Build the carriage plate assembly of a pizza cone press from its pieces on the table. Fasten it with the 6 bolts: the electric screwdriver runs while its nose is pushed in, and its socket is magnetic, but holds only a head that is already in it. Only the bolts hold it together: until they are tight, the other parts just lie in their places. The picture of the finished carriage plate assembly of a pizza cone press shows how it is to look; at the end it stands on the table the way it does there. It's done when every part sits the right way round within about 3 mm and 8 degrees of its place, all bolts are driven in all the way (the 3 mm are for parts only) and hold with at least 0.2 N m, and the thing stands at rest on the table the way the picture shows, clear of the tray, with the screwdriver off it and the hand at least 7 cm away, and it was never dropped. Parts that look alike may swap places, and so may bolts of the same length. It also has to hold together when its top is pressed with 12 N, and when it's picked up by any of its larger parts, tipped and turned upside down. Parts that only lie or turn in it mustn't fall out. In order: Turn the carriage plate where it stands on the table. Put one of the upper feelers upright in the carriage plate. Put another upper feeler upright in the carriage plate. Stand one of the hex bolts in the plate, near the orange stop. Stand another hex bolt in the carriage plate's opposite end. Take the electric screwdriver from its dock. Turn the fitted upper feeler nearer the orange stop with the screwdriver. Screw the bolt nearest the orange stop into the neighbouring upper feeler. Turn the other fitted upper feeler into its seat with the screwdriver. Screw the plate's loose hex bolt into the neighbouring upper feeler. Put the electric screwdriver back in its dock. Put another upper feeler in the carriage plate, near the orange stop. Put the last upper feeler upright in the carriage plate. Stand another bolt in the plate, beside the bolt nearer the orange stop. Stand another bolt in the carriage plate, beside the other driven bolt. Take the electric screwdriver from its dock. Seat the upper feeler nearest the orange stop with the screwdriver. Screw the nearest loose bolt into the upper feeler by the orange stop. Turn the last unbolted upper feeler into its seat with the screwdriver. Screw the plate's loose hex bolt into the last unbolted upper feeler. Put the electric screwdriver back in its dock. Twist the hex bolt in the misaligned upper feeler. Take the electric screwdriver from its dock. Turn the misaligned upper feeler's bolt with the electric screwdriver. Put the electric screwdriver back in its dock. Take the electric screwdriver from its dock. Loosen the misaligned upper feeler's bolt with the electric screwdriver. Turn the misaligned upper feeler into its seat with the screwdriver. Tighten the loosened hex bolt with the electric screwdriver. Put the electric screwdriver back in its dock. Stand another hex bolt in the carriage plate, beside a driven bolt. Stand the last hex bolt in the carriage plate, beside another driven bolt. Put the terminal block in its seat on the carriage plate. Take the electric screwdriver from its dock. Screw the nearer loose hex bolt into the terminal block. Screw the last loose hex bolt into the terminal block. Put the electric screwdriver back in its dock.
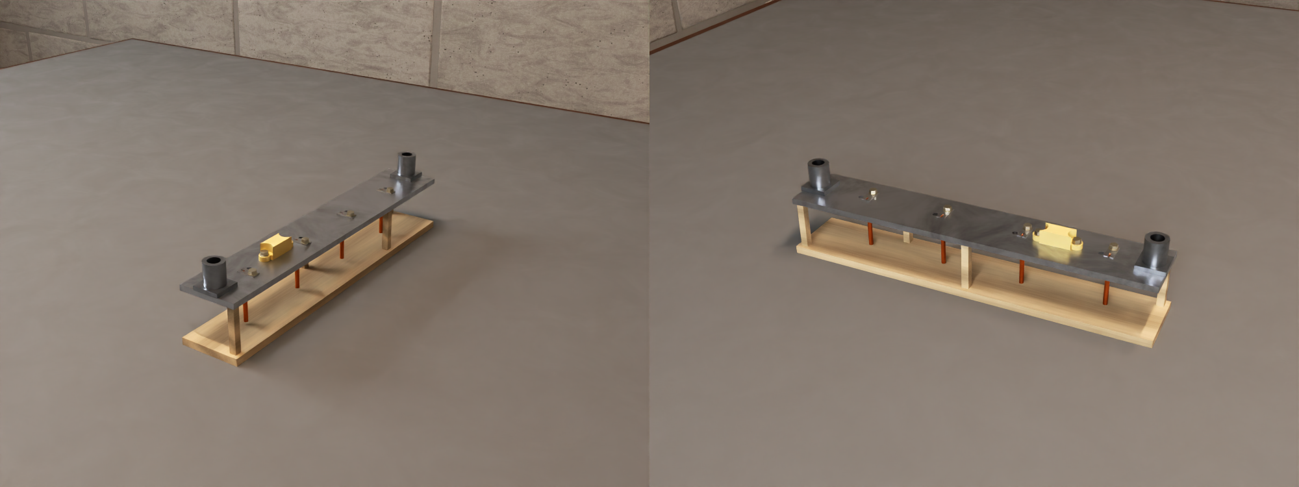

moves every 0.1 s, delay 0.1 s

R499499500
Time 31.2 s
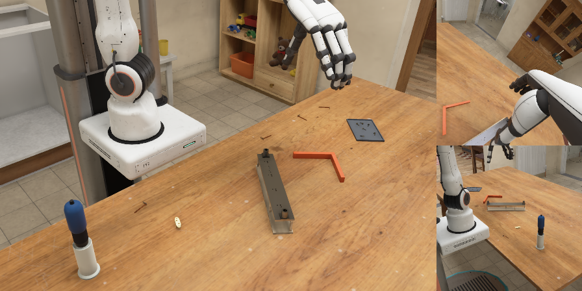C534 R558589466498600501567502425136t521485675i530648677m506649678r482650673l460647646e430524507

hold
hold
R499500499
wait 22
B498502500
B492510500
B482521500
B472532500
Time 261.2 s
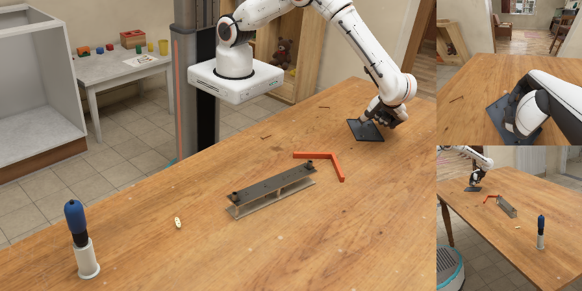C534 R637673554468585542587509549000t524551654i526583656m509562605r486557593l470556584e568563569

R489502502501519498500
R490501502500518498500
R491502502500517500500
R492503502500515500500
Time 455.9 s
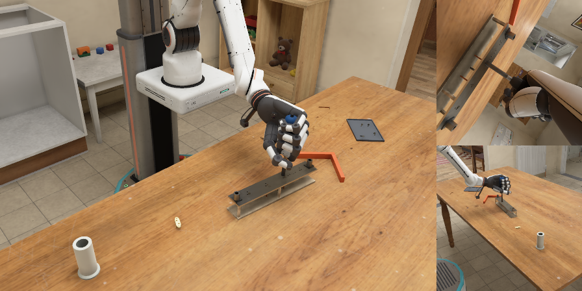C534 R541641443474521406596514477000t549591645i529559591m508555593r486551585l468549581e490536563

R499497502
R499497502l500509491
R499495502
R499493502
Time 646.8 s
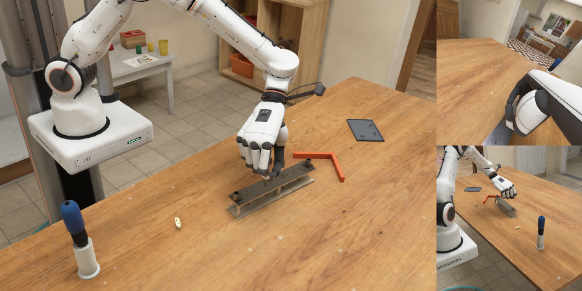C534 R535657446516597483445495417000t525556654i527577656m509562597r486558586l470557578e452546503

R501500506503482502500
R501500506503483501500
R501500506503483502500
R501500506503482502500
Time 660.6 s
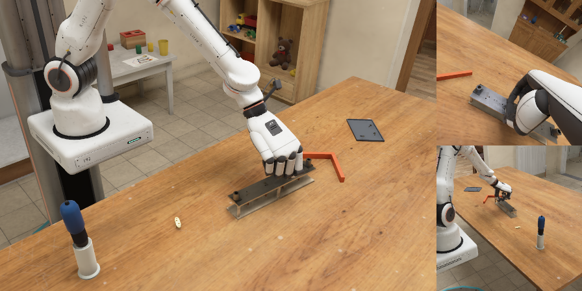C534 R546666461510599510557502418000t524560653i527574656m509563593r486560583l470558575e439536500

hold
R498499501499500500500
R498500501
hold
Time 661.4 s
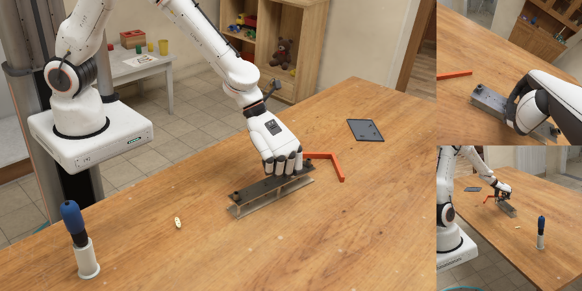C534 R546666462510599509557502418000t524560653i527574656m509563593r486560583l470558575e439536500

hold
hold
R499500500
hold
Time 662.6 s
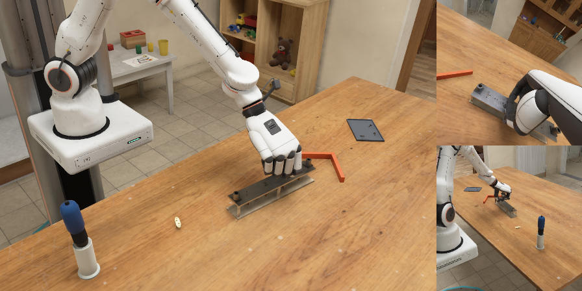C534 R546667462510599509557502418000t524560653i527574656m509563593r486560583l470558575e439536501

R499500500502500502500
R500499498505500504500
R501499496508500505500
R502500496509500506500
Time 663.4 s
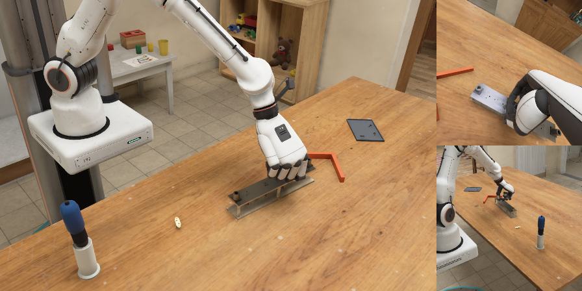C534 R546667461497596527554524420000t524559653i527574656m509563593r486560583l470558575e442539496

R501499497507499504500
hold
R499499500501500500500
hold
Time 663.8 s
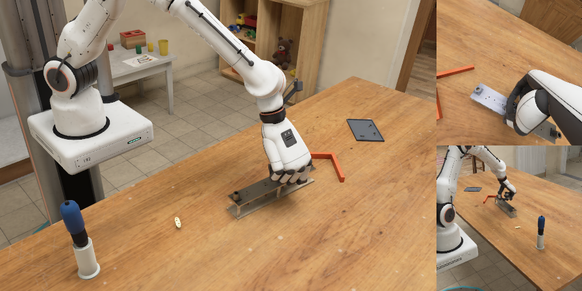C534 R547667461492594534554533422000t524559653i527574656m509563593r486560583l470558575e445542493

R498500501
R498500502
R498499502
R498499501
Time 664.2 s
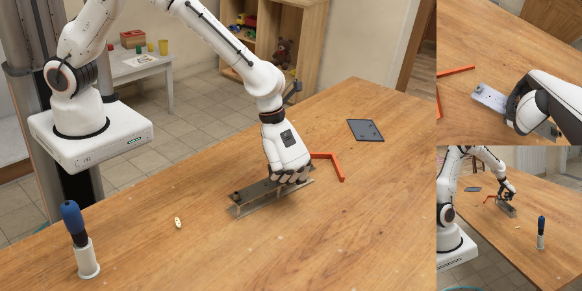C534 R546667461492593535553533422000t524559653i527574656m509563593r486560583l470558575e445542493

hold
R499500500
R499500500
R499500500
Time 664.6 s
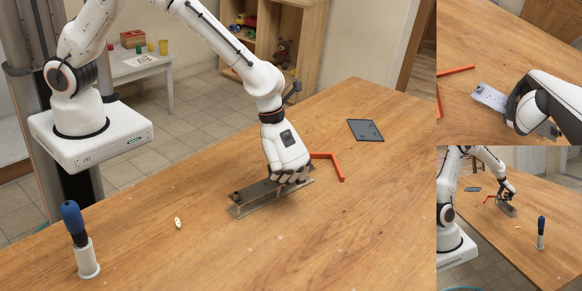C534 R546668461492593535553533422000t524559653i527574656m509563593r486560583l470558575e445542493

R499500500
hold
R499500500
hold
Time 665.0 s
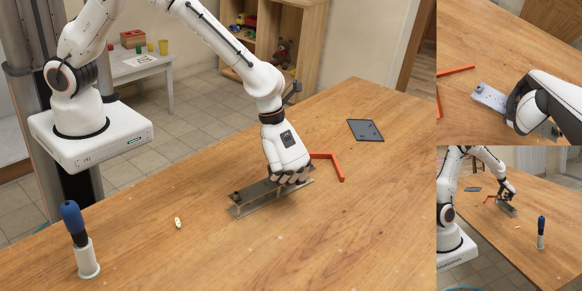C534 R546668461492593535553533422000t524559653i527574656m509563593r486560583l470558575e445542493

hold
R498500500
hold
hold
hold
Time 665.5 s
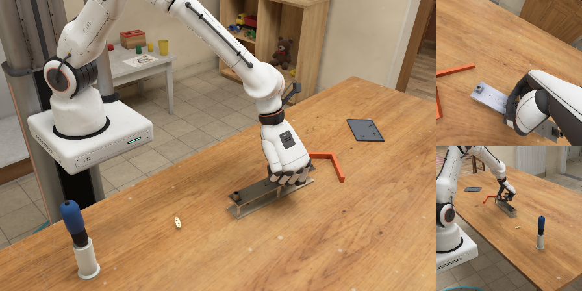C534 R546669461492594534553533422000t524559653i527574656m509563593r486560583l470558575e445542493

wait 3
Rt501499500i500501499m500499503r500499503l500499502
Rt500495501i499505500m500499508r500498507l500498506
Rt500493502i499507501m500498511r500499508l500497508
Ri499506501m500500509r500499507l500499507
Ri499506502m500500503r500499505l500499504
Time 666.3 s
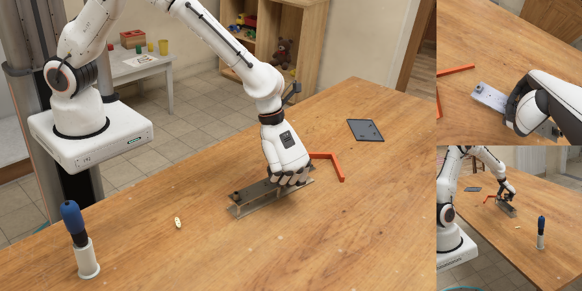C534 R546669461492594534553533422000t524555654i526577655m509561600r486558589l470556581e445542493

Rm500501502
Rt500499500i499505502
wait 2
Ri499504502
hold
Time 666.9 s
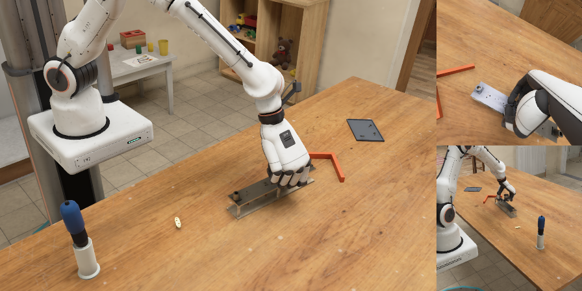C534 R546668461492594534553533422000t524552655i526581656m509562605r486557594l470555585e445542493

hold
Ri499504502
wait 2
R499498500i499505503
R498494499
R494491496i499504502
R490490493t500499500i500501500
R488492493i500498498
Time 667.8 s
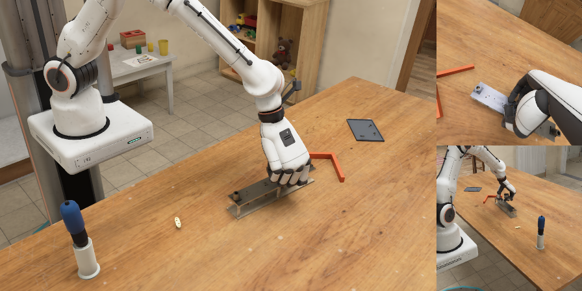C534 R545666461492594534553533422001t524552655i525586659m509562605r486557594l470555585e444541493

R489496494i501497498
R494498496
R497499499
Ri500499500
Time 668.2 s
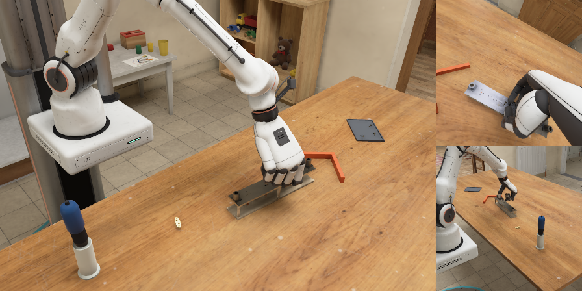C534 R542665458492593535553533422001t524551655i526583657m509562605r486557594l470555585e441539493

hold
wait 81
R499497500
R498494500
R499492500500497500500
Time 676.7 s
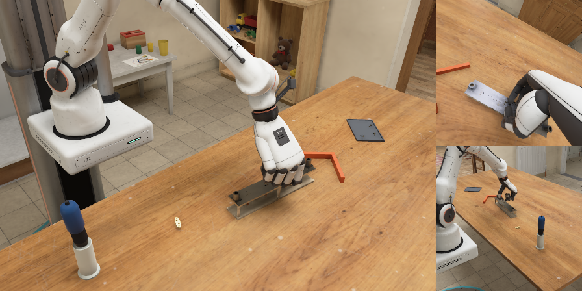C534 R542664458492593535553533422000t524551655i526583657m509562605r486557594l470555585e441539493

R501492499500492500500
R502494498501488500500
R501497498501486500500
R500498498501486499500
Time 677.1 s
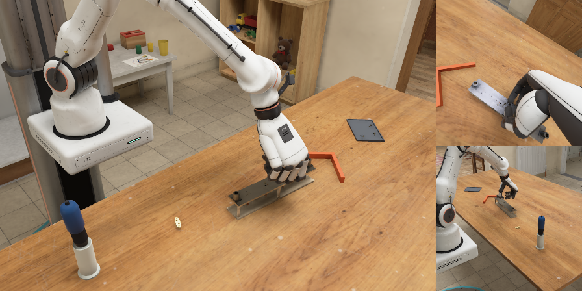C534 R542662458488593534562534429000t524551655i526583657m509562605r486557594l470555585e441539492

R500497498501486498500
R501497498500486498500
R501498498500485498500
R501498498500485497500
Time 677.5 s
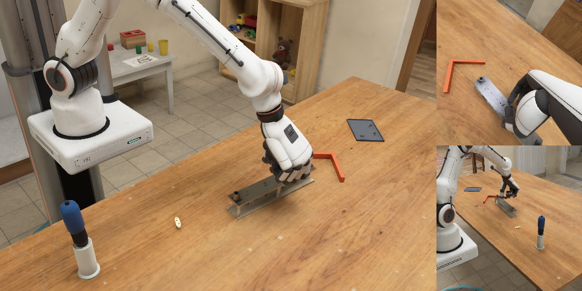C534 R543661457481594530578533447000t524551655i526583657m509562605r486557594l470555585e441540490

R500498498500486496500
R500498499500486496500
R500498499499486496500
R501498498499486496500
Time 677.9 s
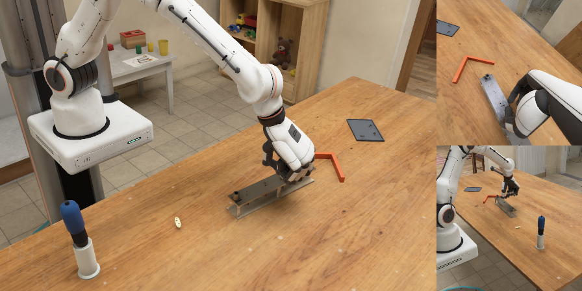C534 R544661457479595525590528466000t524551655i526583657m509562605r486557594l470555585e442541488

R501498499499486495500
R500498499498486495500
R500498500498486495500
R501497500498486494500
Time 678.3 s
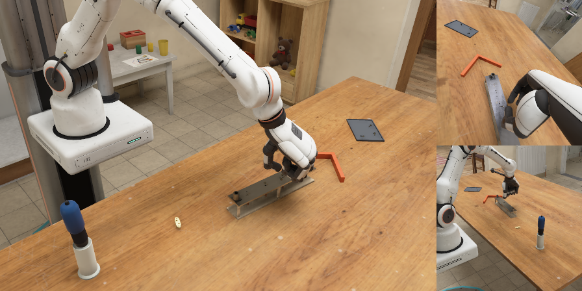C534 R546660456481597517597521486000t524551655i526583657m509562605r486557594l470555585e442541486

R500497499497486494500
R500497499497487494500
R500498499497487493500
R500498499497487493500
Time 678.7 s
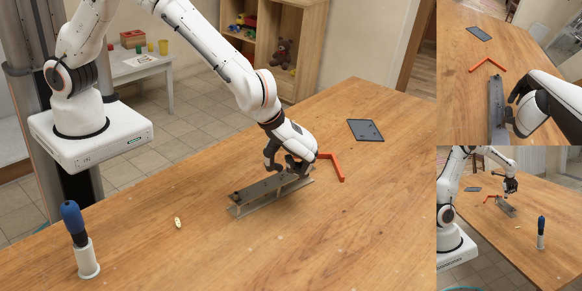C534 R547660456486599509599513504000t524551655i526583657m509562605r486557594l470555585e441541485

R500497499496487493500
R499499499496489494500
R499502500497491495500
R499504500498495497500
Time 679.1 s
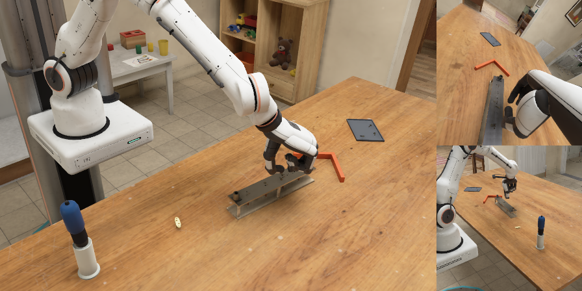C534 R548659455496600500597504524000t524551655i526583657m509562605r486557594l470555585e440541485

R498504500500498499500
R498502500
hold
hold
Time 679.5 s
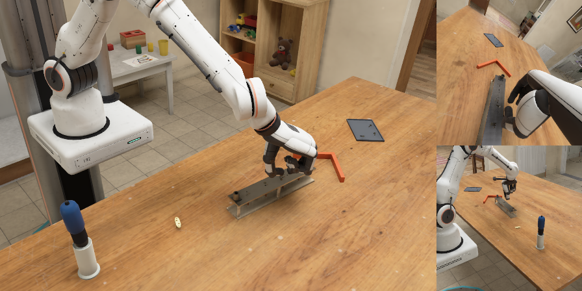C534 R548661455498600500596502528000t524551655i526583657m509562605r486557594l470555585e441541484

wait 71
R498501502
R497504504
R496507508
R496510511
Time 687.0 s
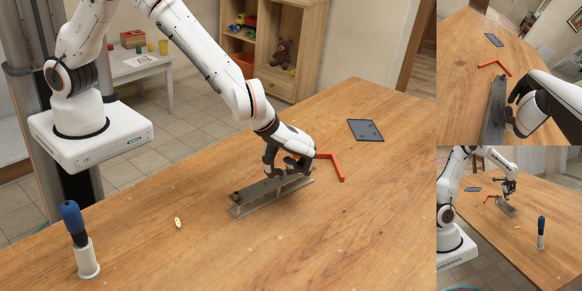C534 R547662456498600500596502528000t524551655i526583657m509562605r486557594l470555585e441542484

R497509510499501499500
R497506506
R497505502
R497506501
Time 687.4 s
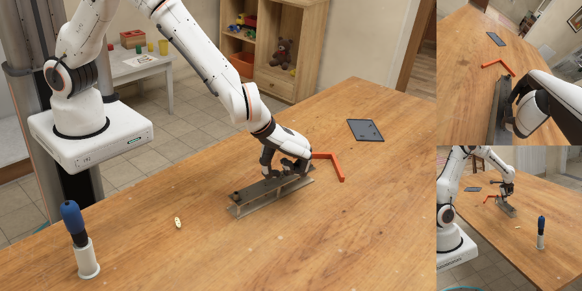C534 R547666460499600499596502527000t524551655i526583657m509562605r486557594l470555585e441541485

R498506500
R498504500
R499502500
R499502500
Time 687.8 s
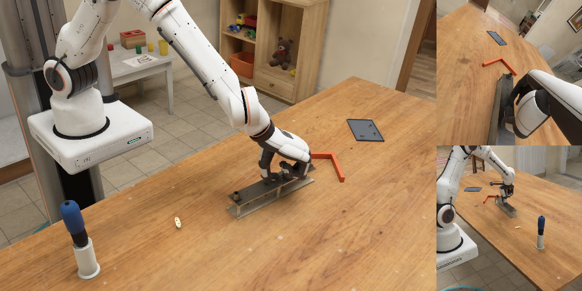C534 R546668460499600499596502527000t524551655i526582656m509562605r486557594l470555585e442542485

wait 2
Ri499501501
hold
Ri499502502
hold
R498500500501499501500t500501500i499501502
Rt501502499i500500501r500500499
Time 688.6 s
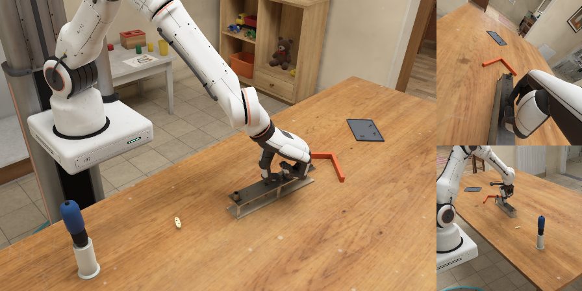C534 R547669460499600499596501527000t524551655i526582656m509562605r486557594l470555585e442542485

R498500500t501504498i501497499m500500496r500500496l500501497
Rt501504498m500499495l501500496
Ri500497499r500500496l501501496
Rt499498501i499501501m499500503r500500503l500500503
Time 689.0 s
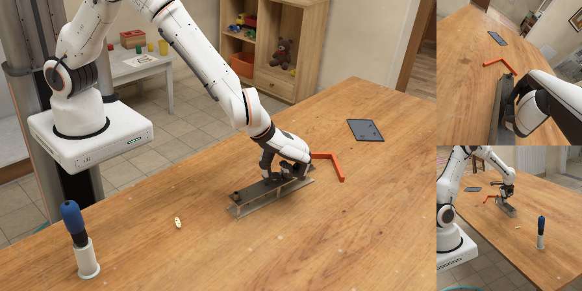C534 R546669460498600500596502528000t525554653i526580656m509562602r486557591l470556582e442542484

Rt499498502
R499499500t500499501i500500501l499500503
R499500500t500503499i500497499m500500498r500501497l500500498
Rm500500495r500500496l501500496
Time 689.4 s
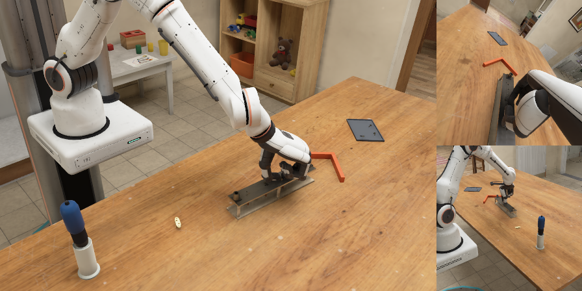C534 R546669460498600500596502528000t524553654i526579656m508561604r486557593l470556584e442542484

Rt500500501i500501501m500500499r500500499l501500500
Rt500499501m500500503r500500503l500500503
Ri500502502m500500505r500500504
R499500500t500504500i500497501
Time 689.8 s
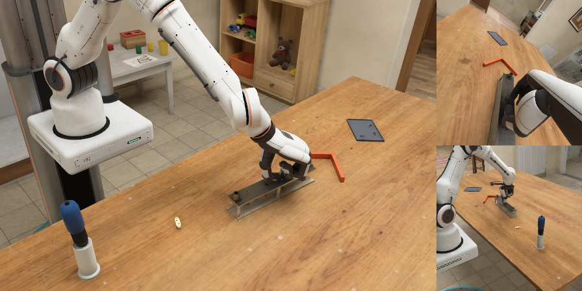C534 R546669460498600500596502528000t524555655i527578655m509561603r486557593l470556584e442543484

Ri500497501
Rt500505500i500496501
R498500500t500501499i500499500m500501499r500500499l500500499
Rt500503498i500497499m500500496r500500496l500500496
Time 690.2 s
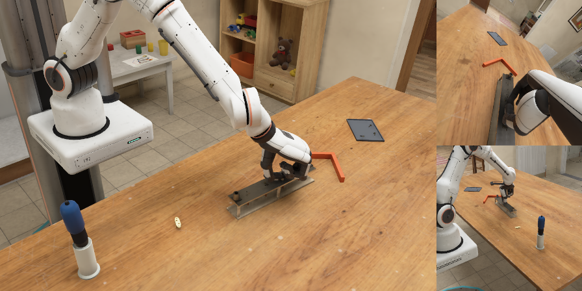C534 R547669460498600500596502528000t524558655i527576657m509561605r486557594l470556585e442543484

R498500500t501504498i501496498m500500495
Rm500500495r500500496l501500496
Rm500500495r500500496l501501496
Rm500500496r500500496
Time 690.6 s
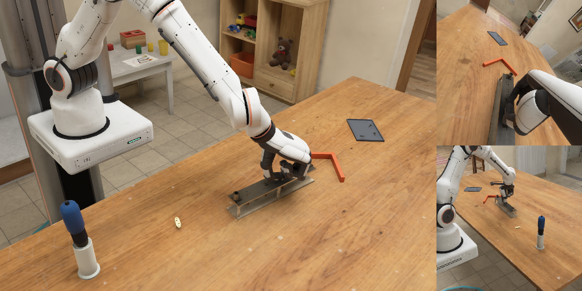C534 R546669460498600500596502528000t525559654i527575656m509562600r486557589l470556580e442543484

Rm500500496r500501496l500501497
Rm500500496r500501496l500501497
Rm500501496r500501496l500501497
R499497500r500501497l500501498
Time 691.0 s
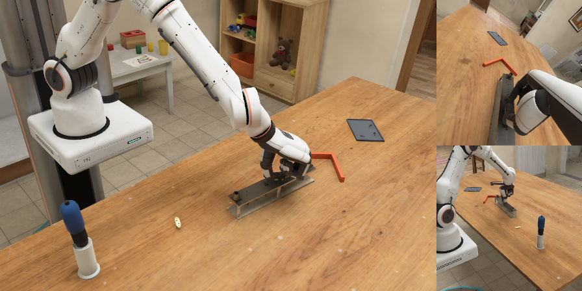C534 R546669460498600500596502528000t525559654i527575656m509562594r486558584l470557576e442542484

R499494500m500501498r500502498
R499491500l500501499
R498490500
R498490501
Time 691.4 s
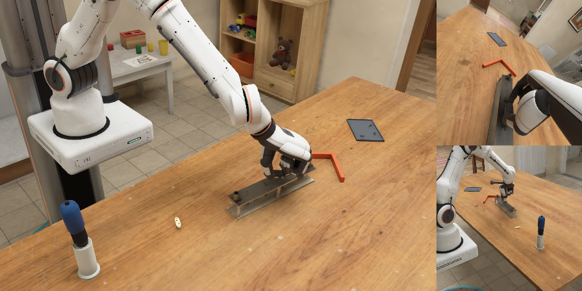C534 R546666460498600500596502528000t525559654i527575656m509563592r486560582l470559574e441542485

R499492501
hold
hold
hold
hold
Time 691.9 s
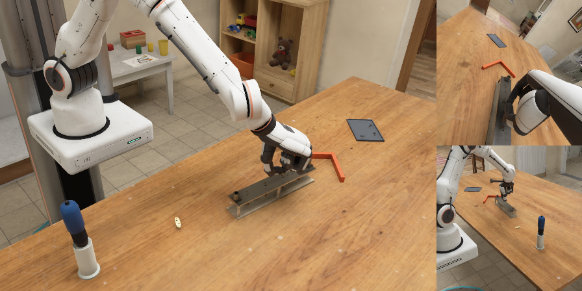C534 R546664460498600500596502528000t525559654i527575656m509563592r486560582l470559574e440541486

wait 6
Ri500498499
hold
hold
hold
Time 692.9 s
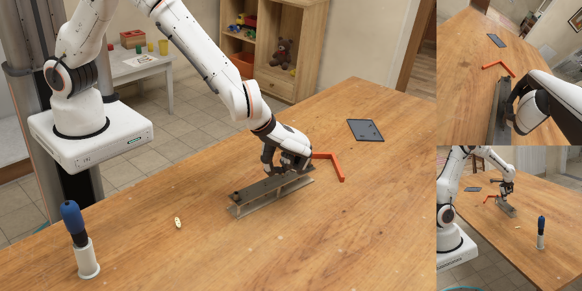C534 R546664460498600500596502528000t525559654i527575656m509563592r486560582l470559574e440541485

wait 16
R499497500
R499494500
R497493503497499501500
R494495506492499504500
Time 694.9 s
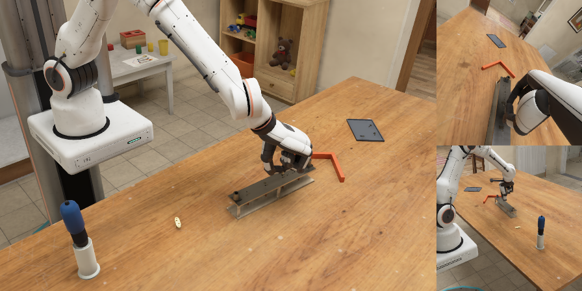C534 R546663460498600499596502528000t525559654i527575656m509563592r486560582l470559574e440540486

R493498509488498506500
R494500509486498506500
R494501509485498504500
R493501510485497502500
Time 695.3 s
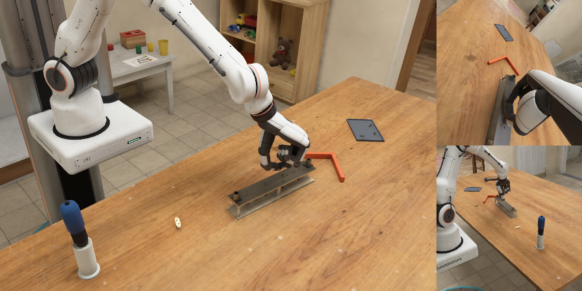C534 R543663463490598482595515529000t525559654i527575656m509563591r486560582l470559574e438538491

R491501512485496501500
R490501512486495499500
R489503513487493497500
R487505514488491494500
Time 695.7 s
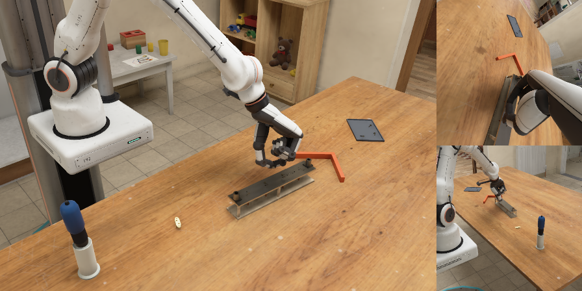C534 R540664466492592461593521530000t525559654i527575656m509563591r486560582l470559574e435534498

R485507515489489492500
R483507515490487492500
R483507514492487492500
R483507515494487491500
